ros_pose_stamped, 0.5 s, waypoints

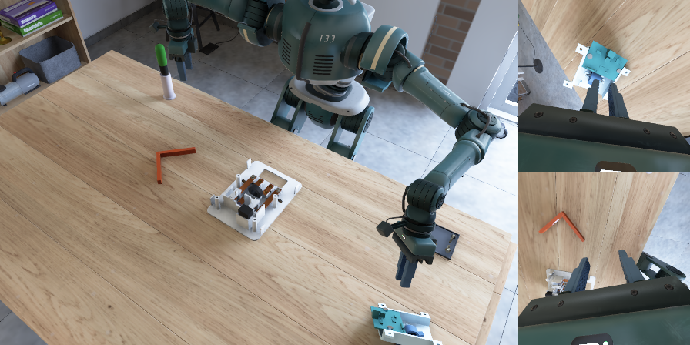R 329 -310 266, -1 0 -100, -90 -43 0, 52. L 544 527 155, 45 19 -87, -68 -56 -47, 17. Base. Camera 1103 511 1027, -55 -38 -75, -57 82 0
right_pose: {position: {x: 0.3294, y: -0.3098, z: 0.2657}, orientation: {x: -0.845, y: 0.534, z: 0.003, w: 0.000}}
right_gripper: {position: 0.0517}
left_pose: {position: {x: 0.5436, y: 0.5268, z: 0.1554}, orientation: {x: -0.867, y: 0.428, z: -0.168, w: 0.190}}
left_gripper: {position: 0.0173}
base: {forward: 0.0000, left: 0.0000, turn_left: 0.000}

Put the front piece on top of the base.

right_pose: {position: {x: 0.3294, y: -0.3098, z: 0.2654}, orientation: {x: -0.845, y: 0.535, z: 0.003, w: 0.001}}
left_pose: {position: {x: 0.6122, y: 0.5942, z: 0.1170}, orientation: {x: -0.781, y: 0.528, z: -0.186, w: 0.275}}
base: {forward: 0.0000, left: -0.0001, turn_left: 0.000}
